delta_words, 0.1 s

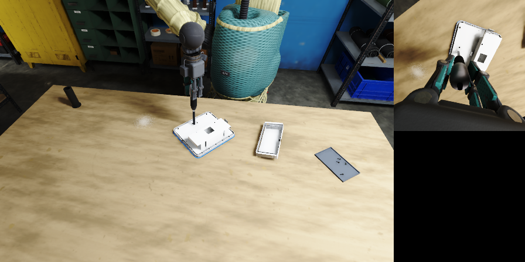R -17 540 726, 1 100 -2, 60 -2 -80, 32. Base. Camera 750, 0 73 68, 100 1 0

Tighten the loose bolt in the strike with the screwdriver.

R up 4 tipaway 0 close 32 B500500500
